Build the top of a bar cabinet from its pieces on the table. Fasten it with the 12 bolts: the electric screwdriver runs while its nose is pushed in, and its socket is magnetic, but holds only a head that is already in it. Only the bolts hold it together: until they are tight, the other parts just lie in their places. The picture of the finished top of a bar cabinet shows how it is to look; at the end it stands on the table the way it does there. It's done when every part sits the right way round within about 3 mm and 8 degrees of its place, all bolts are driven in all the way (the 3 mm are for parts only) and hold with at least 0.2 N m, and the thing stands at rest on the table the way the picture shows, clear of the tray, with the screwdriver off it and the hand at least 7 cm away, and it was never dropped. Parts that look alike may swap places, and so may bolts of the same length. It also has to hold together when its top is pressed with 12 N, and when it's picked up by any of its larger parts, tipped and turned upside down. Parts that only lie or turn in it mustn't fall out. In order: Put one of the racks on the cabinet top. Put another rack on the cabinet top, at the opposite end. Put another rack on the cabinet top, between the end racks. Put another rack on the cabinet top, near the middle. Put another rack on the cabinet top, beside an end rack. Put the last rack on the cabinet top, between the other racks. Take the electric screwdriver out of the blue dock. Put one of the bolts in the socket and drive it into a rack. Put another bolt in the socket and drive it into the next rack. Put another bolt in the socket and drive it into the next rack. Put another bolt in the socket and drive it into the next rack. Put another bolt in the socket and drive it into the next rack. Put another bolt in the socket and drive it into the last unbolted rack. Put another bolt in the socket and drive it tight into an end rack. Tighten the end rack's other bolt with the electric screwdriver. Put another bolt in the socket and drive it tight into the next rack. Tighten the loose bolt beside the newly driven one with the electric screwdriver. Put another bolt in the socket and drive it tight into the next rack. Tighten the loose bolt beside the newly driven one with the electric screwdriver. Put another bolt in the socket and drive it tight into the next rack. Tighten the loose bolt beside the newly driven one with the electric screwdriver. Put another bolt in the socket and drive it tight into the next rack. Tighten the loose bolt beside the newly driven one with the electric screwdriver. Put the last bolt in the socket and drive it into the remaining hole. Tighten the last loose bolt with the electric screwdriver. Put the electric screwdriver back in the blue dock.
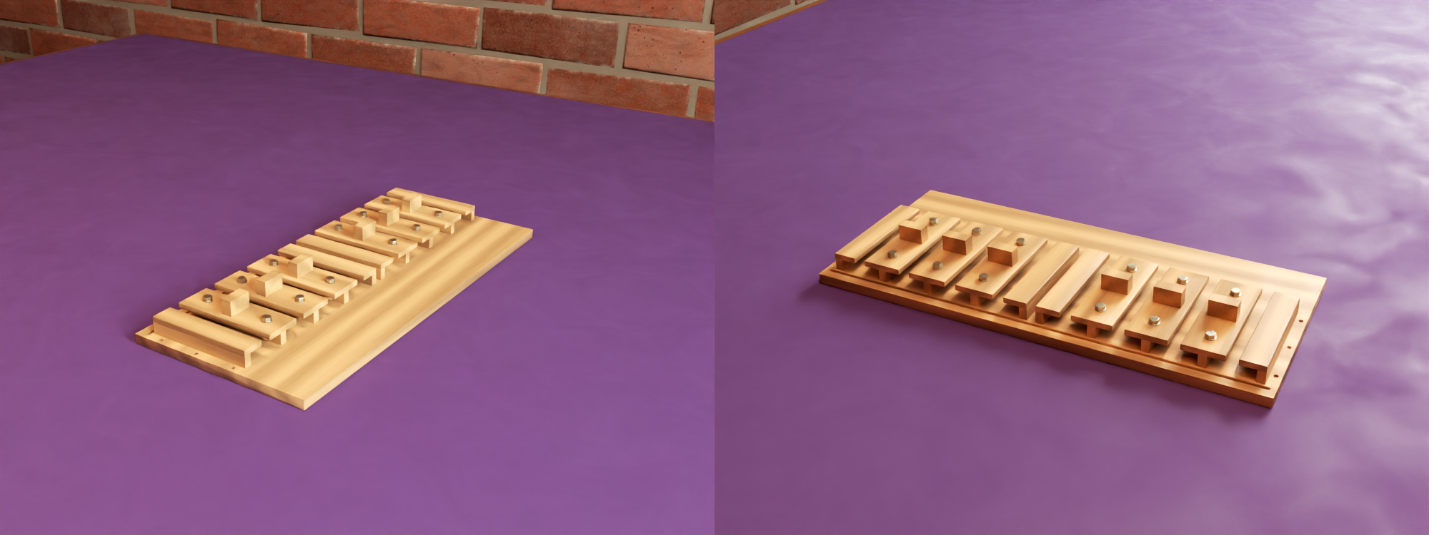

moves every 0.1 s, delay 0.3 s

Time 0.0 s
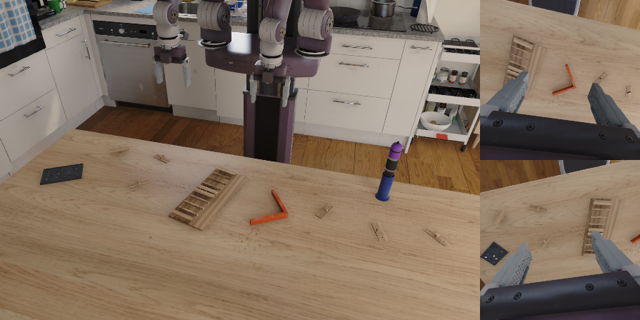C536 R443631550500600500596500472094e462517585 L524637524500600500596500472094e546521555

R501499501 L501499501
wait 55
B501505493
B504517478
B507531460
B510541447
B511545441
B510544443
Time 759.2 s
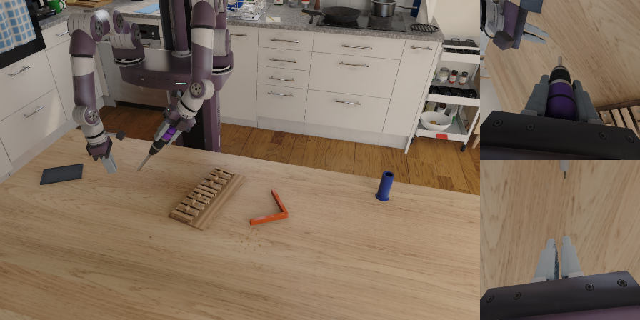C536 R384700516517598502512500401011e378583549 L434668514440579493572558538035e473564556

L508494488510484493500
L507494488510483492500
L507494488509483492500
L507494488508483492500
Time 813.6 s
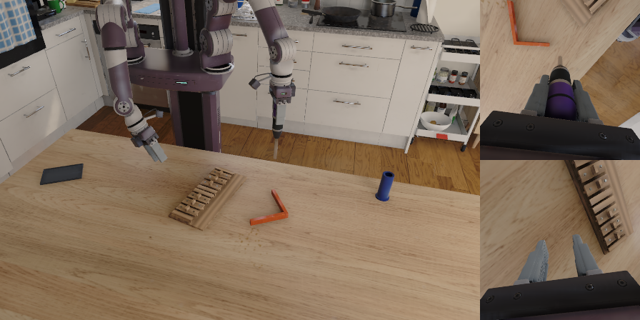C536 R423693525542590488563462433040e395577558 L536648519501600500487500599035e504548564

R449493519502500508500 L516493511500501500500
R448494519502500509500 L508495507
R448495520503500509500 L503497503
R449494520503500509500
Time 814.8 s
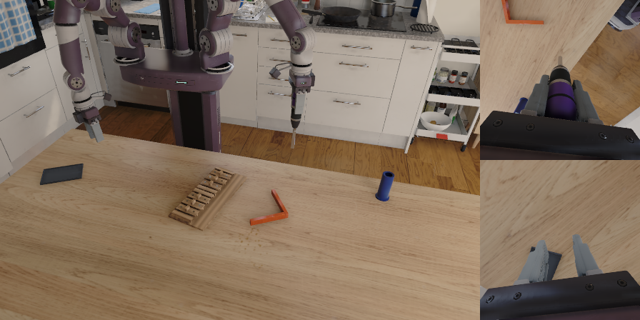C536 R360684547509600497571491431040e362560567 L548645526501600500489500599035e508547567

R474496510502500505500
R485498506
hold
R498499502500500501500
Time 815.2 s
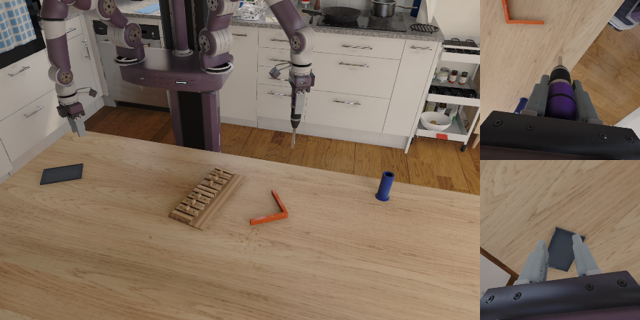C536 R345682553501600499572499431040e355558571 L548645526501600500489500599035e508548567

hold
hold
hold
hold
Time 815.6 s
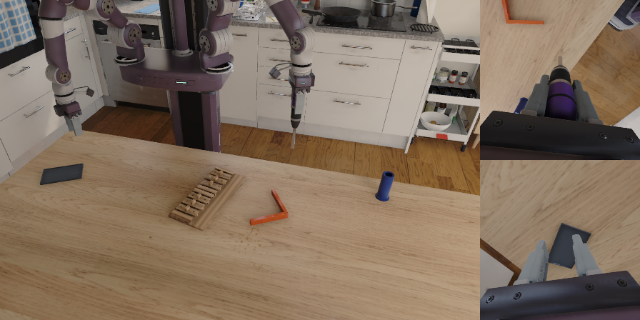C536 R343682553500600499572500430040e354558572 L548645526501600500489500599035e508547567

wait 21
L498498502
L491500501
L482502499
L468504497
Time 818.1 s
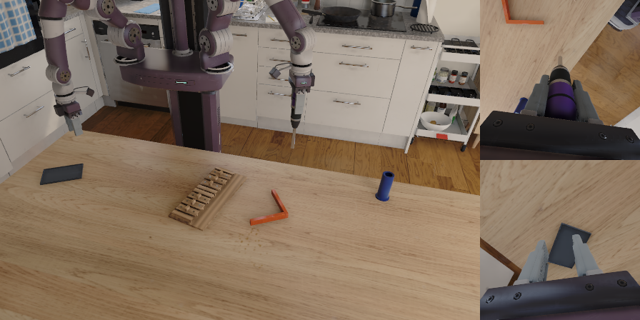C536 R343682553500600500572500431040e354558571 L548645526501600500489500599035e508547567

L455506496
R499500501 L447507495
L444508495
L445508495
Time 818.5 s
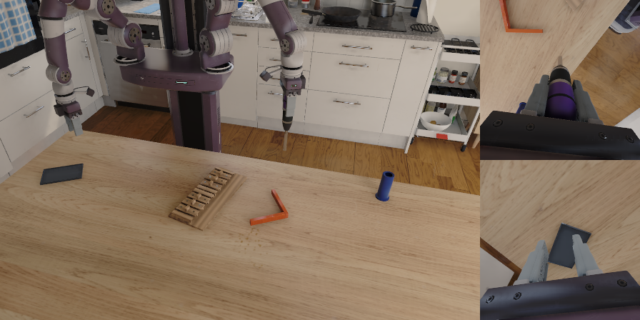C536 R343682553500600500572500431040e354558571 L536648524501600500489501599035e502546567

L446509495
L446509494
L447508494
L448508496
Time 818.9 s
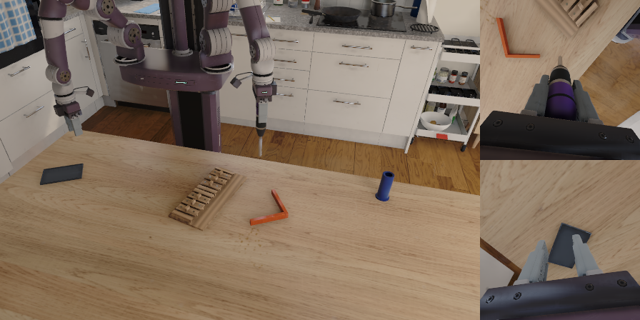C536 R343682553500600500572500431040e354558571 L513652522502600500489500599035e492544566

L451509497500500502500
L462507498
L475503498
L488500499
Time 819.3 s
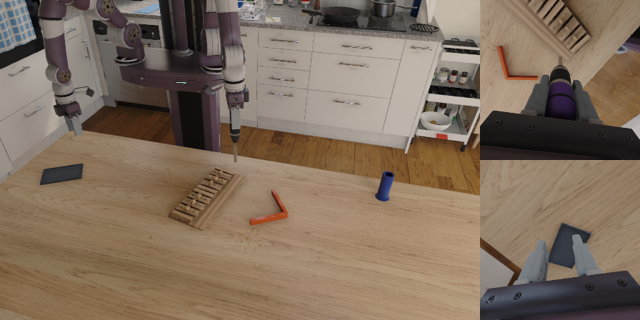C536 R343682553500600500572500431040e354558571 L491657519501600500489500599035e483545563

L496499500
hold
hold
hold
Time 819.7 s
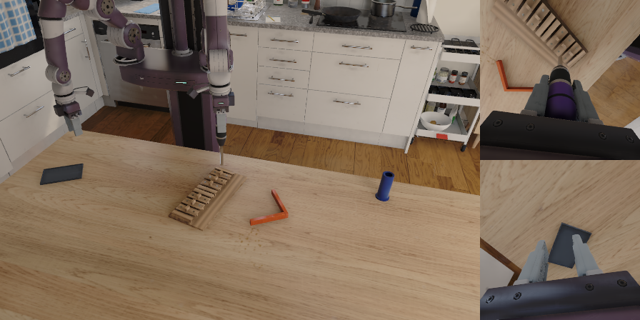C536 R343682553500600500572500431040e354558571 L484658518500600500489500599035e481546561

B500501500
B500507500
B500517499
B500528498
B500539497
B500548497
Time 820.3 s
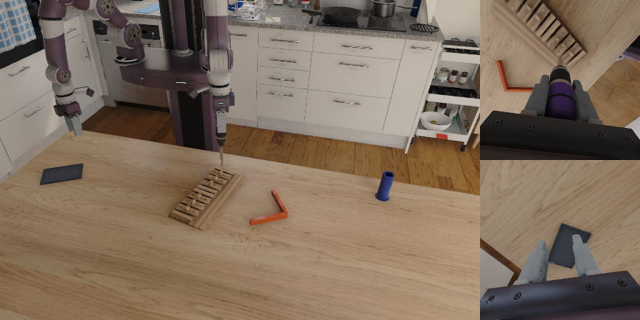C536 R344682553500600499572500430040e357558571 L485658518500600500489500599035e484546561

B500555496
B500561495
B500566495
B500568495
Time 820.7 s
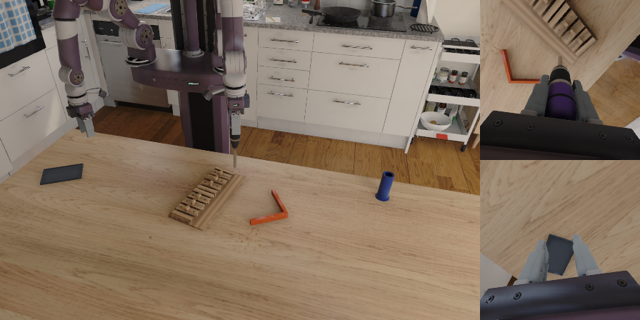C536 R361682549500600500571500430040e376558567 L502658513500600500490500599035e502546556

B500569495
B500568496
B500566496
B500561496
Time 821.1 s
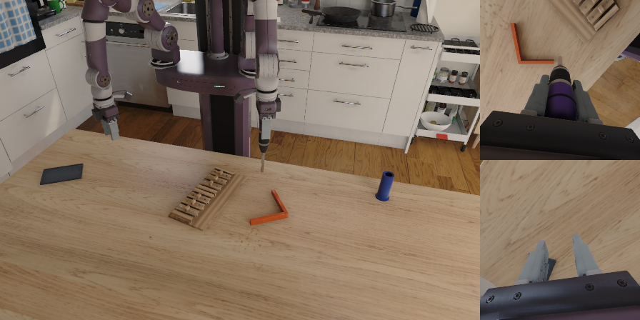C536 R387682544500600500570500429040e402558561 L527658506500600500491500600035e528546548

B500554496
B500545497
B500536497
B500526498
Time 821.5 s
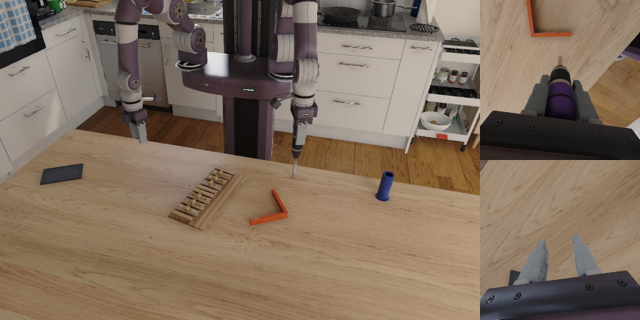C536 R413682538499600500569500428040e427558555 L552658498500600500493500600035e552546541

B500516499
hold
hold
hold
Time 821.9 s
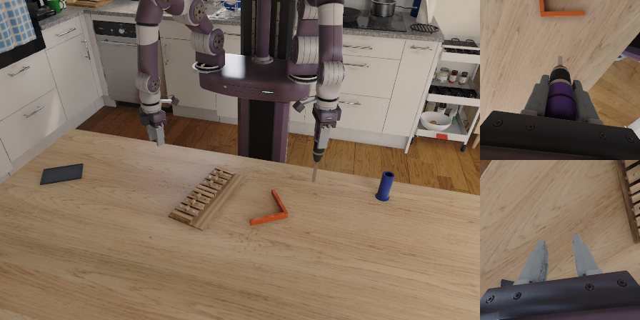C536 R426682535499600500569500427040e437558553 L565658494500600500493500600035e563546537

hold
hold
hold
hold
